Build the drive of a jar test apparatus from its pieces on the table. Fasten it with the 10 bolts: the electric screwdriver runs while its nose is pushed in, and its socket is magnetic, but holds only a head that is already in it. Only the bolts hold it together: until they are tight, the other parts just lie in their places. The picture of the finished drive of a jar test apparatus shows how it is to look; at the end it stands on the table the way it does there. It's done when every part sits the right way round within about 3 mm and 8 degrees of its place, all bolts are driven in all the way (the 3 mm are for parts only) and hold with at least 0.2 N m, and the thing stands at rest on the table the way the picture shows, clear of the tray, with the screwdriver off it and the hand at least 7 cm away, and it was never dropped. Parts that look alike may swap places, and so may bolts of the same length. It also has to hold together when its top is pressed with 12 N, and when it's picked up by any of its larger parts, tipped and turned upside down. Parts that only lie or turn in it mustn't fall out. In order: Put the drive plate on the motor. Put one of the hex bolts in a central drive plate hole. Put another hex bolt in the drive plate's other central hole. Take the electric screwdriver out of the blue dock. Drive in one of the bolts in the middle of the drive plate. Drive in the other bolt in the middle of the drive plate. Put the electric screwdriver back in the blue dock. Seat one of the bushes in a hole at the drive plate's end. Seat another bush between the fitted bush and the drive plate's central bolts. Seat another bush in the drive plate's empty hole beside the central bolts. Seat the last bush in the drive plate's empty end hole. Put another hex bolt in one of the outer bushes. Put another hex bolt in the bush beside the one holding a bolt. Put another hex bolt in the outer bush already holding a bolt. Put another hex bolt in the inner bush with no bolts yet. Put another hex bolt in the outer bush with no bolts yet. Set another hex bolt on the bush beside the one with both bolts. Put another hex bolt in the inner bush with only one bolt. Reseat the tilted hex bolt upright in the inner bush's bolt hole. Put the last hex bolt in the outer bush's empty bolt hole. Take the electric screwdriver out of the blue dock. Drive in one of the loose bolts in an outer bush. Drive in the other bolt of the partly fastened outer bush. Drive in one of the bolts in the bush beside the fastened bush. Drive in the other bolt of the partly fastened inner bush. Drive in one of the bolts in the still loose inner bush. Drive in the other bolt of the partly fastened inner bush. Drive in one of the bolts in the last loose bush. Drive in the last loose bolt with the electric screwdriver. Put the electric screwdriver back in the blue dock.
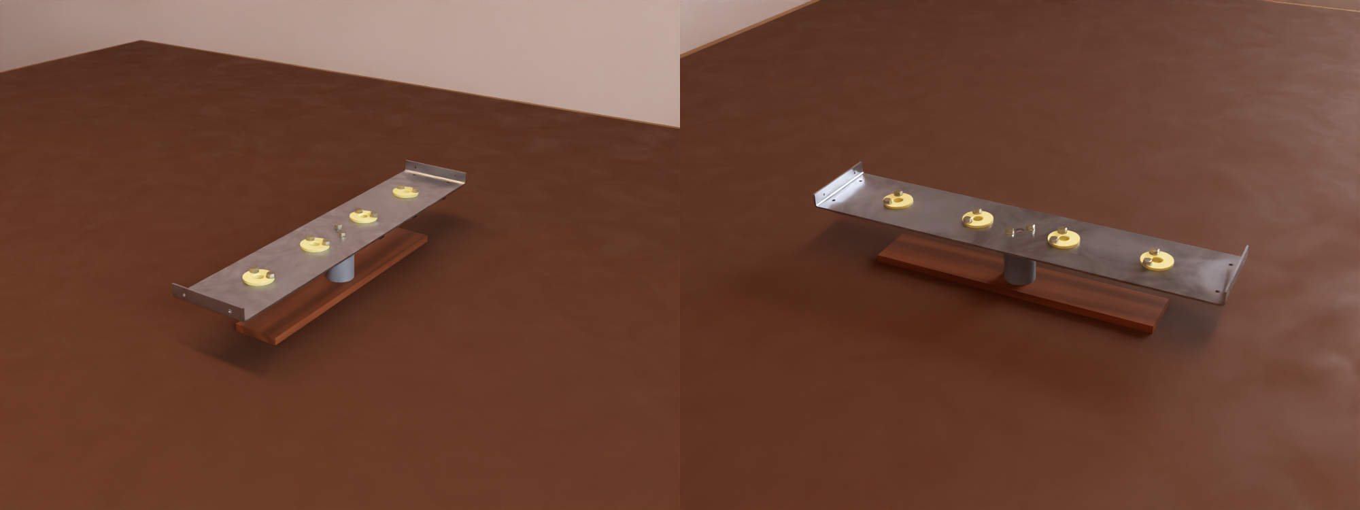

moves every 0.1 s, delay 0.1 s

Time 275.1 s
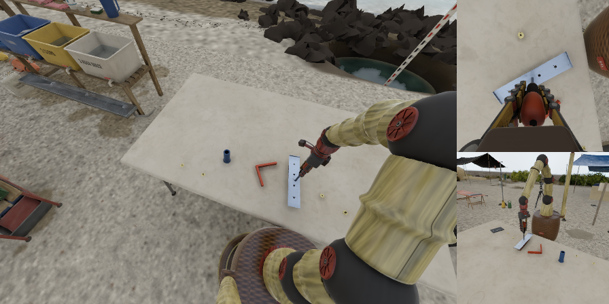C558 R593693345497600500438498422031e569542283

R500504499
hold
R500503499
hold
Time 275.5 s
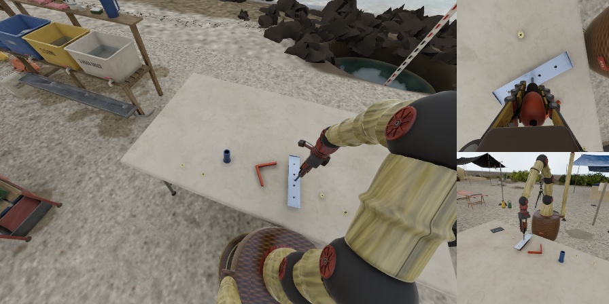C558 R593693345498600499438498422031e569542284

hold
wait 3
R501504499
hold
hold
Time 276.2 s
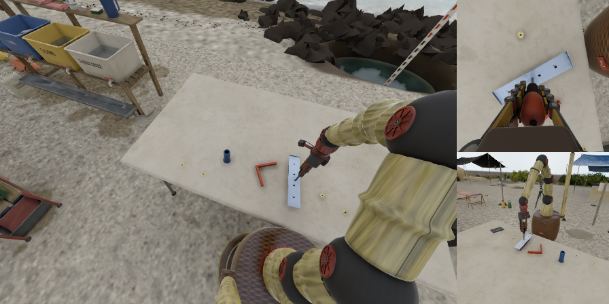C558 R593693346497600499438498422031e569542285

R500504499501500499500
hold
hold
hold
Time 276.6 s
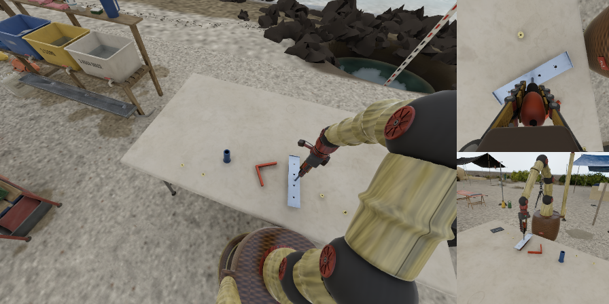C558 R593693346498600499438498422031e569542285

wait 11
R501502498
R500498498
R499495498
hold
hold
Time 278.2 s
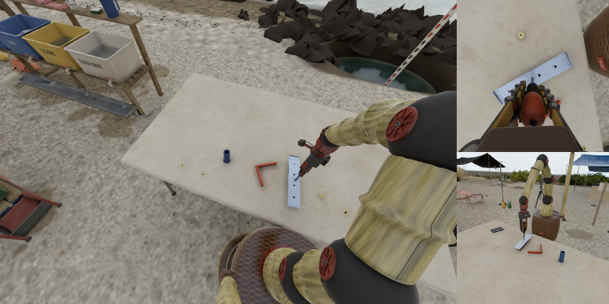C558 R593692345498600500438499422031e568542283

hold
hold
hold
hold
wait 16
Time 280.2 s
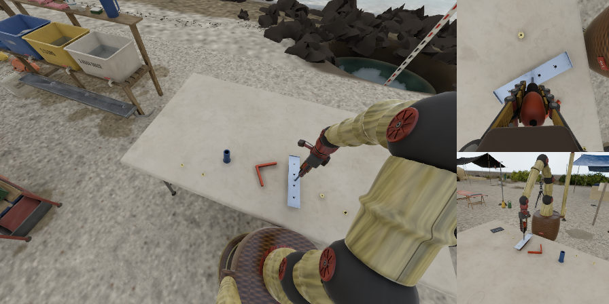C558 R593692345498600500438499422031e568541283

hold
R500498500
hold
hold
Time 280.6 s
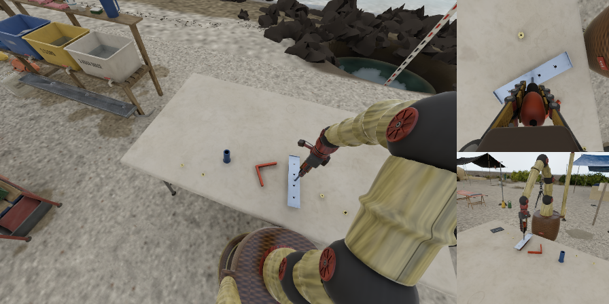C558 R592692345498600500438499422031e568541283

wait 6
R500498500
hold
hold
R500498500
hold
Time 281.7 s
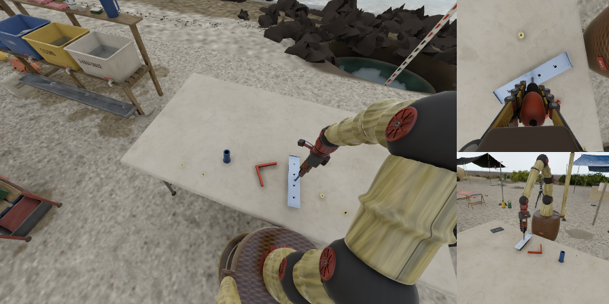C558 R592692345498600499438498422031e568542283

hold
hold
hold
hold
hold
R500498500
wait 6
R500499500
R499502500
R499504500
R500505500
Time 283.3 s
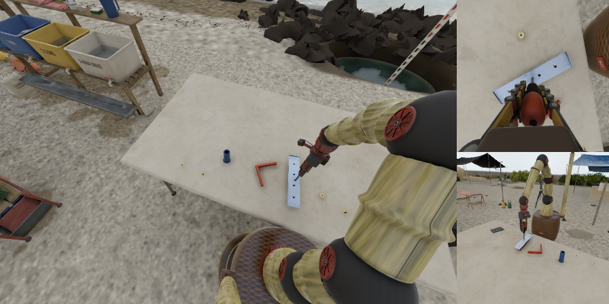C558 R592692346498600499438498422031e568542284

R500505500
hold
hold
hold
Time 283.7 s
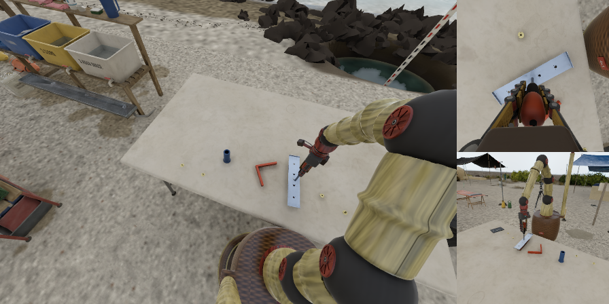C558 R593693346498600498438498422031e569542285

hold
R500504499
hold
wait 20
R500500498
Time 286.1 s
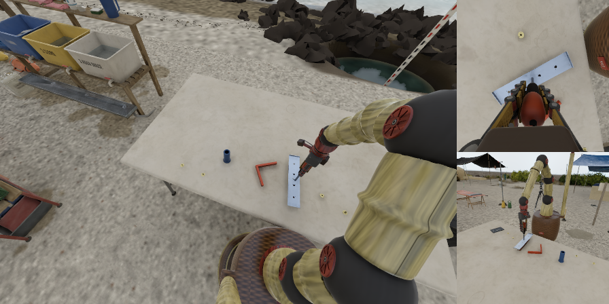C558 R593693346498600498438498422031e569543285

R501497497
R501497497
hold
hold
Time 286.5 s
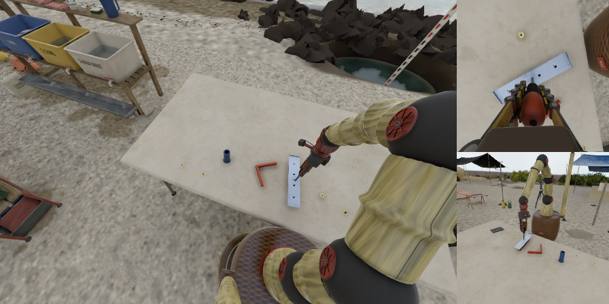C558 R593692345498600500438498422031e569542283

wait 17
R500498498
R500496498
R500494499
R499493499
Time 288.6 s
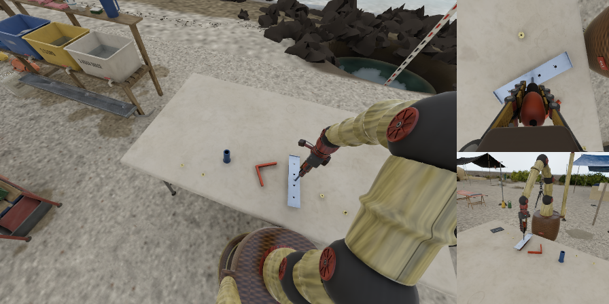C558 R593692345498600500438499422031e568541282

hold
hold
hold
hold
